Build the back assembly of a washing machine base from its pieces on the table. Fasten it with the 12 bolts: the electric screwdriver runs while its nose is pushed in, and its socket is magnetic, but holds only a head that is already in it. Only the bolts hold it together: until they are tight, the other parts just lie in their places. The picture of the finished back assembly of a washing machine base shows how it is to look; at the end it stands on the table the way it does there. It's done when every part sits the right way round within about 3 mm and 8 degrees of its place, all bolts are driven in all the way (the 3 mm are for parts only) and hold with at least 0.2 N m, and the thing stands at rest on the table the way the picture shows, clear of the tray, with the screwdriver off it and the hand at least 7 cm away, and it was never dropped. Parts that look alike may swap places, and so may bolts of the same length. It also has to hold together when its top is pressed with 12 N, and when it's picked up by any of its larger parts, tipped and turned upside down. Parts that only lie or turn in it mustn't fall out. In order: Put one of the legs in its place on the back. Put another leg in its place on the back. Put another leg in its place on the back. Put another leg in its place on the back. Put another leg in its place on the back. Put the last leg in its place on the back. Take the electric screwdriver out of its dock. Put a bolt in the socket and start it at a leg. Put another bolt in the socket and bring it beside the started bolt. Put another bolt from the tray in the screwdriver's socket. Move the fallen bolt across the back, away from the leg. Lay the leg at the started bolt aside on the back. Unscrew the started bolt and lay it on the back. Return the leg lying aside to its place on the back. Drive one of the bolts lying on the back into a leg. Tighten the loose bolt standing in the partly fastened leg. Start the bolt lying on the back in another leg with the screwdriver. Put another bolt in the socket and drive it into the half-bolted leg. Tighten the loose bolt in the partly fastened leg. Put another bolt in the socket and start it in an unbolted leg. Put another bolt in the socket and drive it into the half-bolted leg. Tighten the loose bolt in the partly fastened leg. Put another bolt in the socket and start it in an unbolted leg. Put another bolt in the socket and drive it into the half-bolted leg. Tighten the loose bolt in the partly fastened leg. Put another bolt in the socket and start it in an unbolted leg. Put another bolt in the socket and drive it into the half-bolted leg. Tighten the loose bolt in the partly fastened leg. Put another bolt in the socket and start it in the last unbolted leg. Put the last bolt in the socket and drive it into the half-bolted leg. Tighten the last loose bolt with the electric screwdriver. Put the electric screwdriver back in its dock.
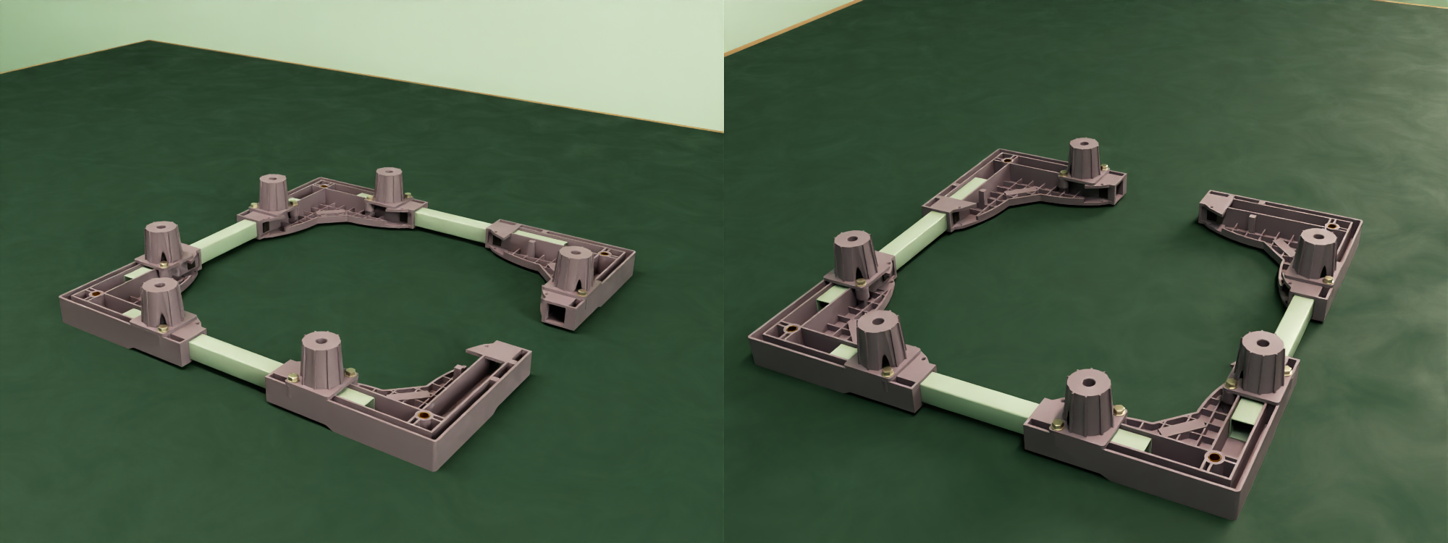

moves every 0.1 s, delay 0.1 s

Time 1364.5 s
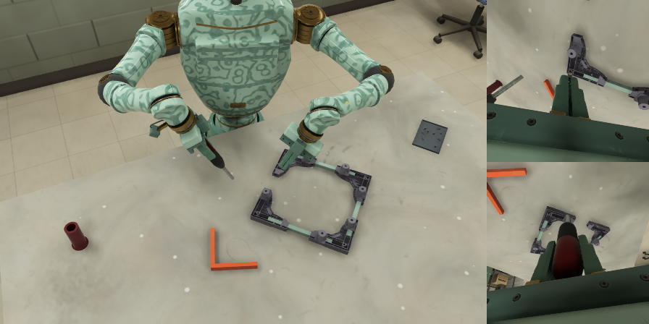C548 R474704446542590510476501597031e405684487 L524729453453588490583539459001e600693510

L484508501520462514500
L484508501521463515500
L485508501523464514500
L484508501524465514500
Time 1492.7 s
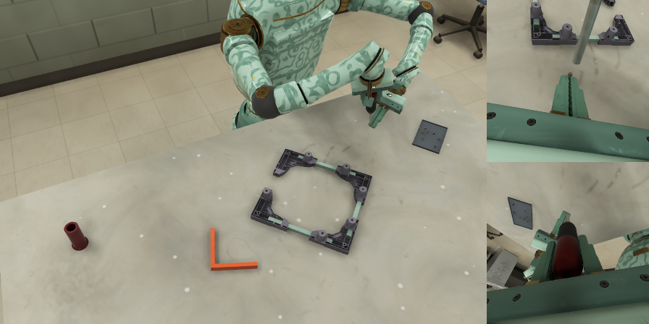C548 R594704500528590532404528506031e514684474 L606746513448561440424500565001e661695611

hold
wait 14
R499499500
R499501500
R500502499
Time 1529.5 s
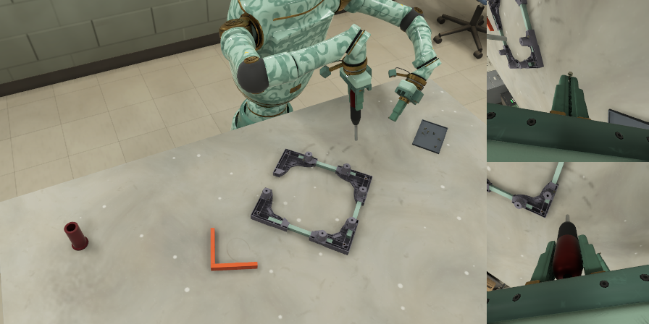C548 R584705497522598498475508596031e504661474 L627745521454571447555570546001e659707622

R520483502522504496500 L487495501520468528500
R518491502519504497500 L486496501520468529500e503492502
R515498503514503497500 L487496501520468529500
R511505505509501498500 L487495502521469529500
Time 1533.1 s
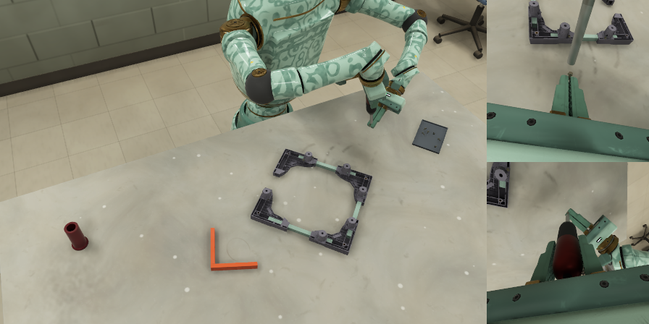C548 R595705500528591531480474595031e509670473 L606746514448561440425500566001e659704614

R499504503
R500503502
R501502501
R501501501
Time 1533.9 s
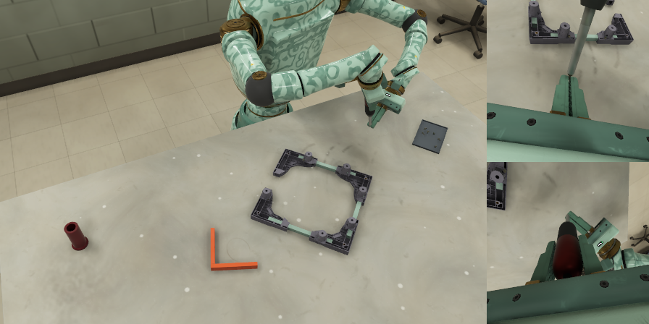C548 R595708501528591531480474595031e509672473 L606746514448561440425500566001e659704614

R500499500 L499498500
R501498501
R500498502499498499500
R499499502498494497500
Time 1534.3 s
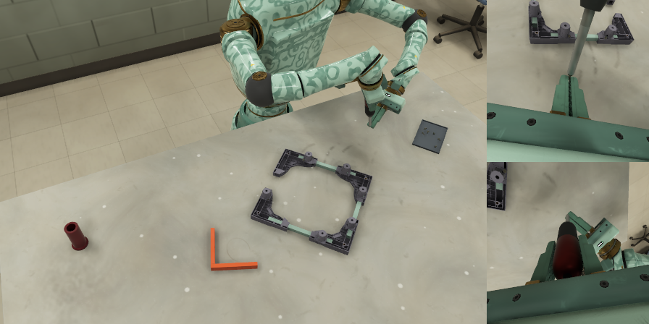C548 R595708501528591531480474594031e509672473 L606746514448561440425500566001e659704614

R499499502496487495500
R499499501494480493500
R499500500493475491500 L500499501
R500500500493474490500
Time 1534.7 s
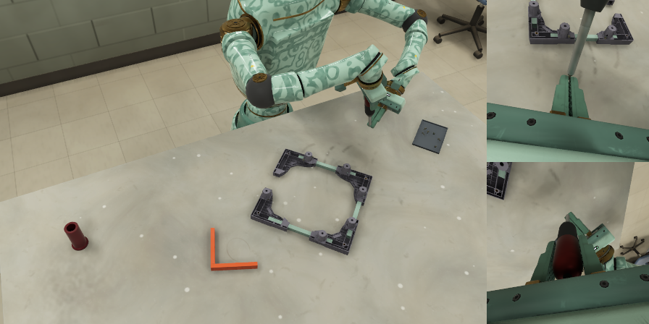C548 R595708501528591531461481590031e509674473 L606746514448561440425500566001e659704614

R500499501492474491500
R500498501491473491500
R500498501492473490500
R499498501492473490500
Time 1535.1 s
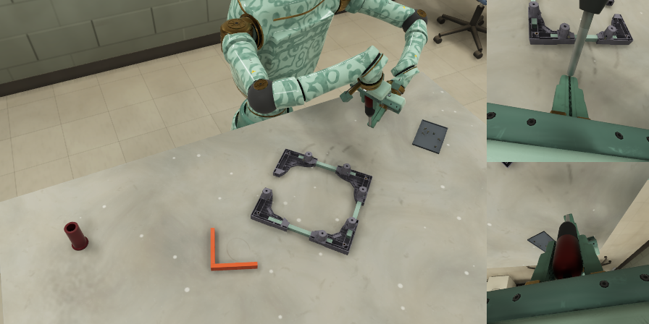C548 R595708501528591532427499568031e511678473 L606746514448561440425500566001e659704614

R499498501492474490500
R500498501493474491500
R500498501492473491500
R500499501492473490500
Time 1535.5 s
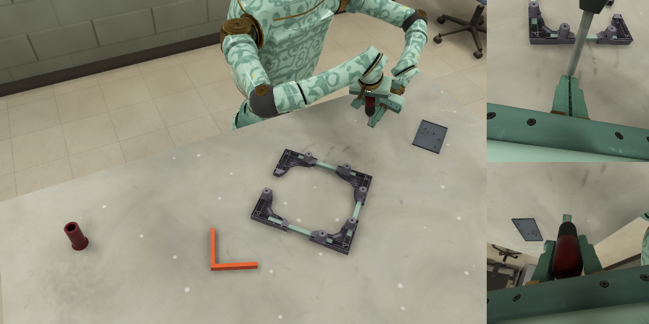C548 R595708501528590532407517533031e512683473 L606746514448561440425500566001e659704614

R499499500493474490500
R499499500493474490500
R500499501492475490500
R500499502493476491500
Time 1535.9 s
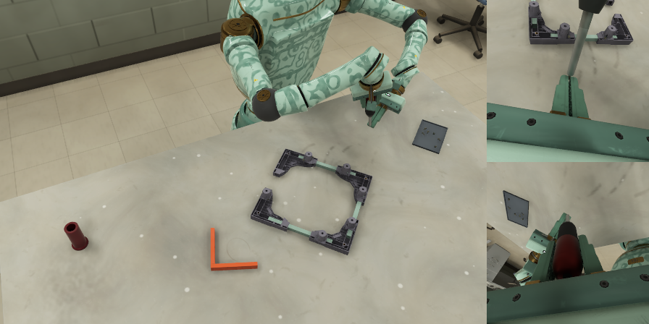C548 R595708501528590533406532491031e514687474 L606746514448561440425500566001e659704614

R499499501494481493500
R499499501496486494500
R499499501498492497500
hold
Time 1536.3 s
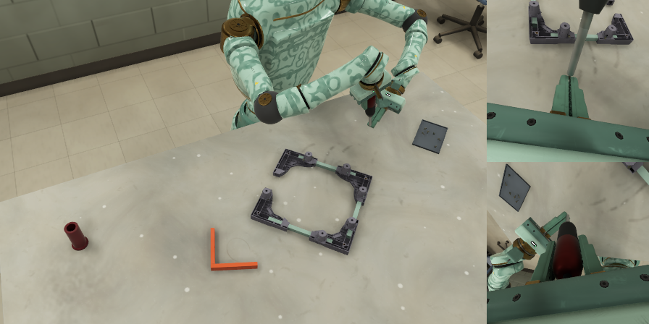C548 R595709501528590533417540460031e515690475 L606746514448561440425500566001e659704614

hold
hold
hold
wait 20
L499500500500499500540
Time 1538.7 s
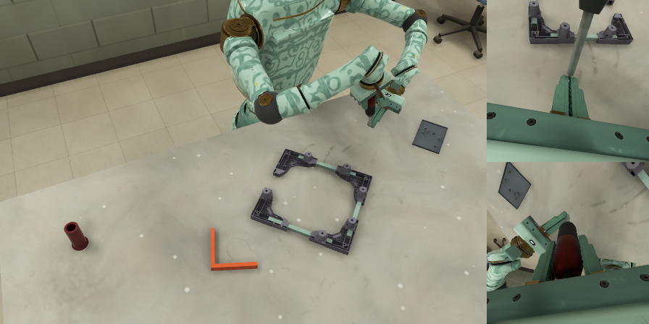C548 R595709501527591532418540458031e515690475 L606746514448561440425500566001e659704614

L499500500500499500540
L500499500500500500539
hold
hold
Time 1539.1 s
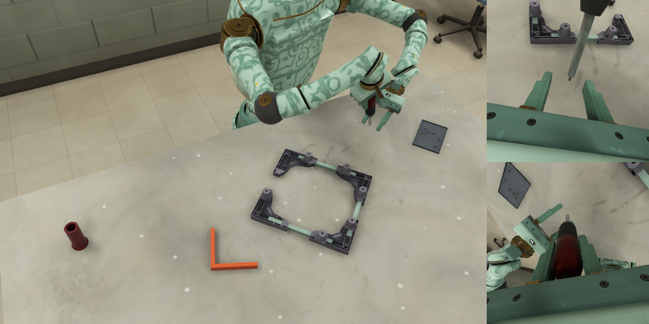C548 R595709501527590533418540458031e516690475 L606746514448561440424500565046e659704614

L499500501
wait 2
R499497500 L500498502
R498494499 L502496504
R496490496499498499500 L505493506499501500500
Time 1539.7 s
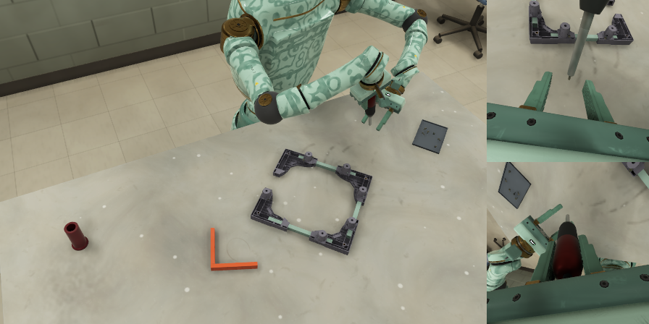C548 R595708501527590533418540458031e515690475 L606746514448561440424500565046e659704614

R494488492497495500500 L509490509499502498500
R493490486494491501500 L513488511497505495500
R491494480490486501500 L515488511493510489500
R489499476487481501500 L515490509490517482500
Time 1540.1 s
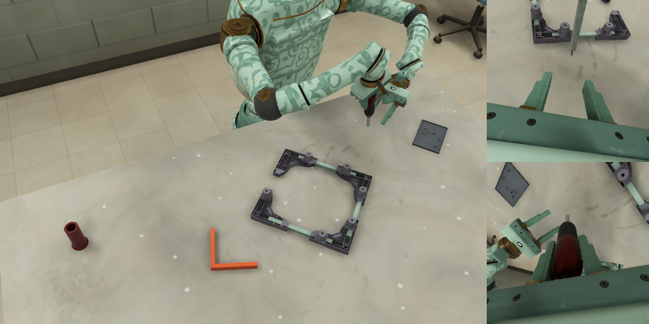C548 R592705496523593529423536447031e515686474 L611741518449562441428507569046e660702619

R488504473486476503500 L515493505487523476500
R488508472485474504500 L516494503485527473500
R489508473486473505500 L516495503484530472500
R489508475487475506500e499490500 L516496503484531471500
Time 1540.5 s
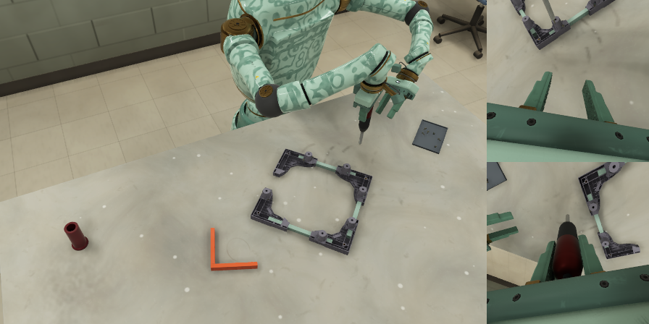C548 R587707484511598515447518417031e516683474 L618738520452568445466543584046e661700621

R490511478489478505500e496489499 L516496503485532472500
R492513483492483504500 L517496504486533473500
R495514490496490503500e499504500 L516496503486534473500
R498513496498495502500 L516496503486535474500
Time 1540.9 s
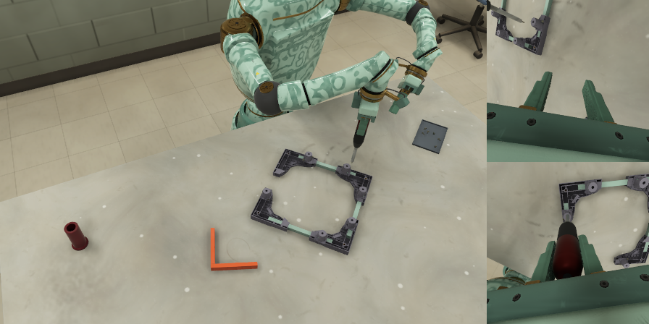C548 R584713475500600502473502404031e515680474 L626737521457576451530563572046e661698620

R499509499 L516496503487536475500
R499505500 L516496504488536475500
R500501500 L516496503488537476500
L516496503489537477500
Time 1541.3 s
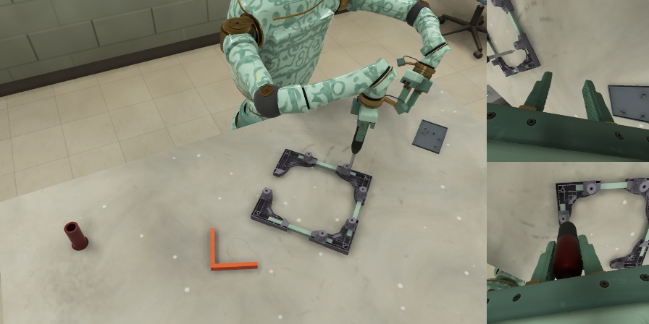C548 R583717474499600501476501403031e515683474 L633735522462583458581551528046e661698618

L516496503490538477500
R499498501 L517497503490539478500
L517501503491539480500
L516505504492539480500
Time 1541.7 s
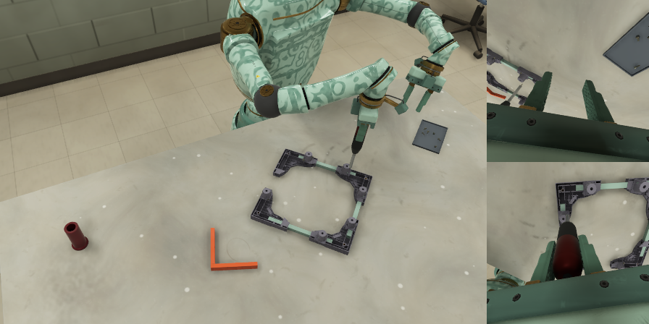C548 R583717475499600501476501403031e515683474 L640734523468588465593521469046e661697615

L516508503493540480500
L516511503494541481500
L516513504494542483500
L517515504495542484500
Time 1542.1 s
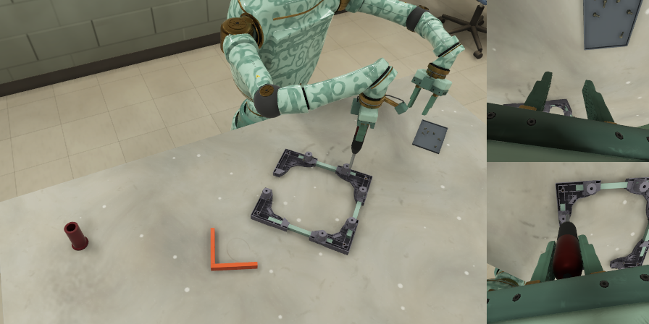C548 R583717475499600501476501403031e515683474 L647738524475593473558492419046e660699611

L516514503495542484500
L515514503496542485500
L516513504497543486500
L517514504498543486500
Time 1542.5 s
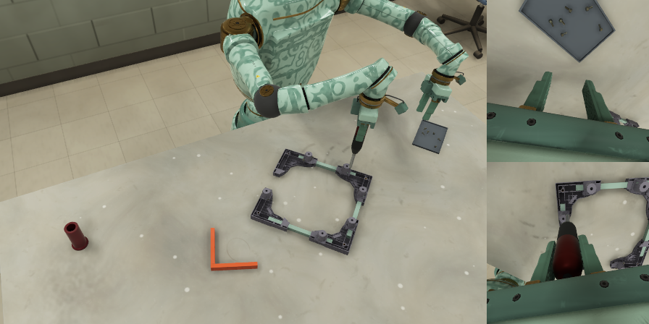C548 R583717475499600501476501403031e515683474 L654744526482596481495480402046e658703609

L517514504498543487500
L517513503499544489500
L518513504500545490500
L517513503501544490500
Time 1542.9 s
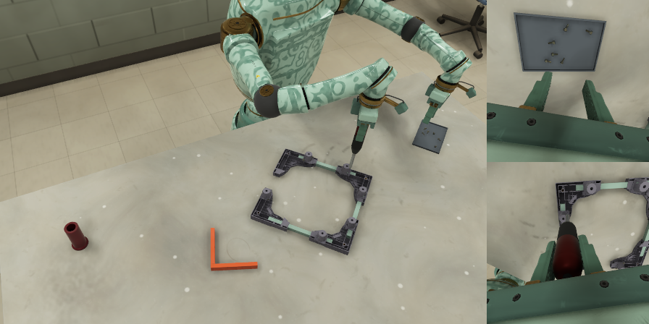C548 R583717475499600501476501403031e515683474 L662751528489599489432485428046e656707605

L516513504502544491500
L514513504502543492500
L514512503502539494500
L512510502502531495500
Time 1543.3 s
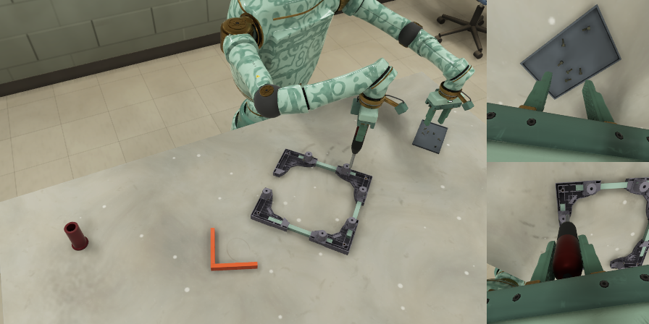C548 R583717475499600501476501403031e515683474 L669757530496600497401496485046e654710601

L508506502502521497500
L504503502501513498500
hold
hold
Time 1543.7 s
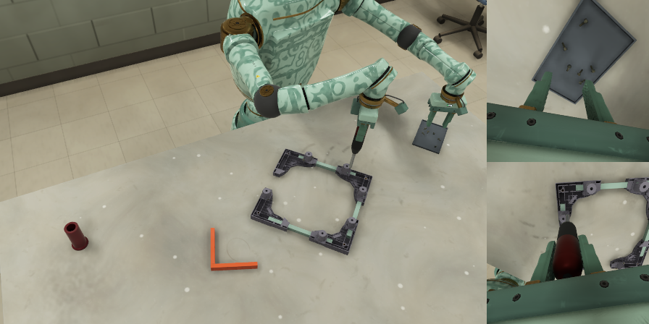C548 R583717475499600501476501403031e515683474 L673760531500600500401500514046e652711599

hold
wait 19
R500500501
R500502501
R500503500
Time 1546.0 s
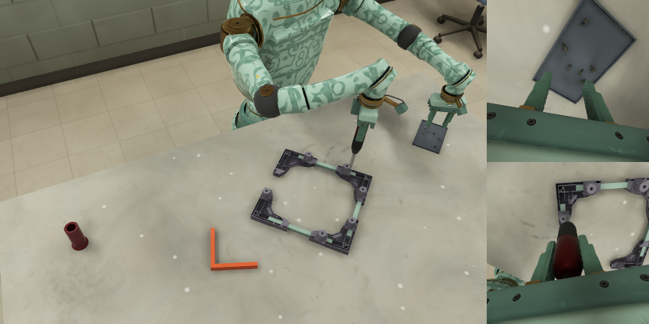C548 R584717475499600501476501403031e515683474 L673760531500600500401500513046e652711599

R500503500
R500504500
R500504500
R500503500
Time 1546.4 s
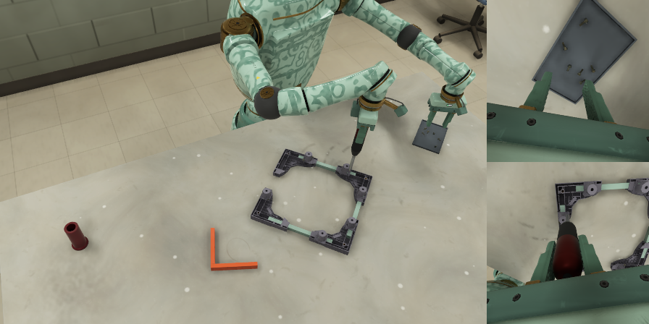C548 R584719474499600501476501403031e515685474 L673760531500600500401500513046e652711599

R499503501
R499504501
R499504501
R499503501
